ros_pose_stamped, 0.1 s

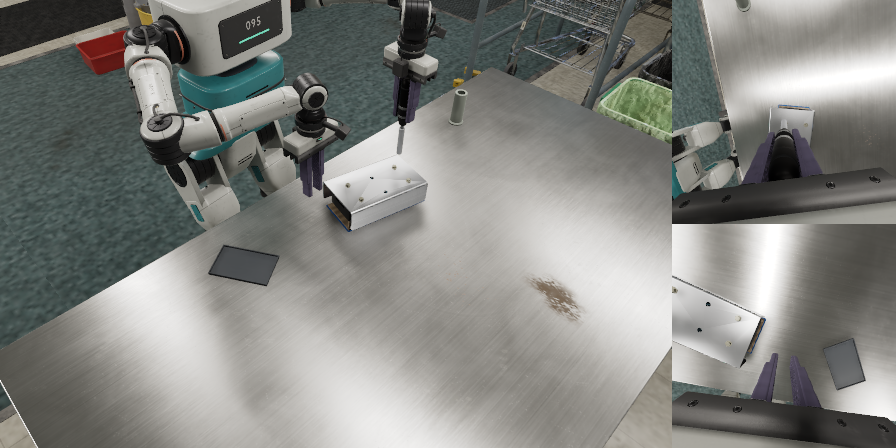R 459 -130 913, 0 0 -100, -4 -100 0, 22. L 508 160 1000, -1 1 -100, 100 -9 -1, 31. Base. Camera 1125 -831 1745, -46 54 -70, 76 65 1
right_pose: {position: {x: 0.4585, y: -0.1302, z: 0.9130}, orientation: {x: -1.000, y: 0.021, z: -0.001, w: 0.000}}
right_gripper: {position: 0.0224}
left_pose: {position: {x: 0.5079, y: 0.1603, z: 1.0002}, orientation: {x: -0.739, y: -0.674, z: 0.000, w: 0.005}}
left_gripper: {position: 0.0306}
base: {forward: 0.0000, left: 0.0000, turn_left: 0.000}

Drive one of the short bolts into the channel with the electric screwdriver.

right_pose: {position: {x: 0.4583, y: -0.1298, z: 0.9129}, orientation: {x: -1.000, y: 0.021, z: -0.001, w: 0.000}}
left_pose: {position: {x: 0.5097, y: 0.1461, z: 1.0002}, orientation: {x: -0.739, y: -0.674, z: 0.000, w: 0.002}}
left_gripper: {position: 0.0141}
base: {forward: 0.0001, left: 0.0000, turn_left: 0.000}
